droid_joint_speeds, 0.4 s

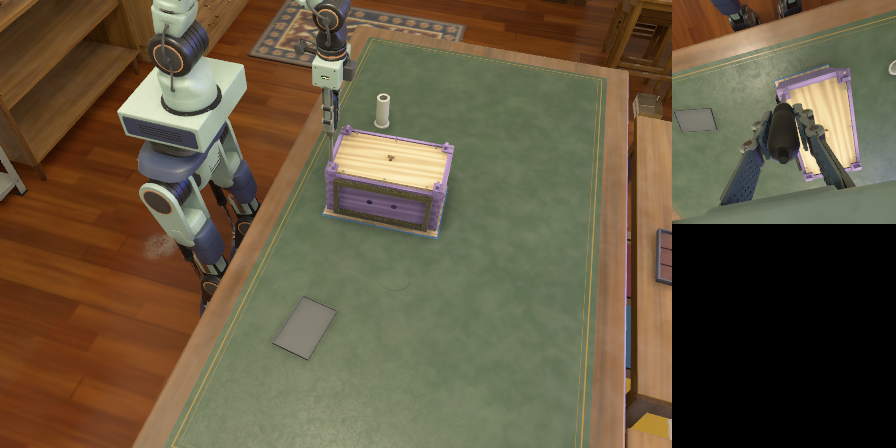R joints -1 8 2 124 0 49 2, 390 18 1085, -2 0 -100, -2 100 0, 30. Torso joints 447. Base. Camera 738 -1001 2000, -20 60 -77, 95 31 -1

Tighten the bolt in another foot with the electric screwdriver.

[0.00, 0.00, 0.00, 0.02, 0.00, -0.02, 0.00, 1.00, 0.000, 0.000, 0.000, 0.000]
